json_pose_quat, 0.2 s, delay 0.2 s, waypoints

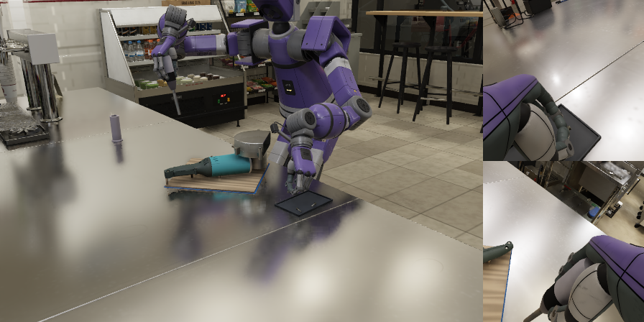R 528 -194 313, -8 15 -99, 100 -3 -9, 29, tips 15 22 124, 23 66 125, 7 67 126, -10 43 56. L 624 398 36, 26 -18 -95, -55 -84 0, 0, tips 18 -40 106, 19 -52 108, 6 -45 63, -10 -43 56. Base. Camera 1616 1043 572, -72 -60 -34, -63 77 -2
{"right": {"position": [0.528, -0.194, 0.313], "rotation": [0.082, -0.717, -0.692, -0.021], "gripper": 0.029, "thumb": [0.015, 0.022, 0.124], "index": [0.023, 0.066, 0.125], "middle": [0.007, 0.067, 0.126], "ring": [-0.010, 0.043, 0.056]}, "left": {"position": [0.624, 0.398, 0.036], "rotation": [0.047, 0.946, -0.283, 0.152], "gripper": 0.000, "thumb": [0.018, -0.040, 0.106], "index": [0.019, -0.052, 0.108], "middle": [0.006, -0.045, 0.063], "ring": [-0.010, -0.043, 0.056]}, "base": [0.000, 0.000, 0.000]}

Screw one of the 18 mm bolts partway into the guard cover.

{"right": {"position": [0.551, -0.164, 0.306], "rotation": [0.152, -0.771, -0.617, -0.038], "gripper": 0.015, "thumb": [0.018, 0.052, 0.115], "index": [0.021, 0.049, 0.120], "middle": [0.005, 0.052, 0.121]}, "left": {"position": [0.623, 0.399, 0.088], "rotation": [0.049, 0.944, -0.288, 0.151], "thumb": [0.019, -0.052, 0.099], "index": [0.021, -0.042, 0.101], "middle": [0.006, -0.045, 0.062], "ring": [-0.010, -0.042, 0.056]}, "base": [0.000, 0.000, -0.001]}
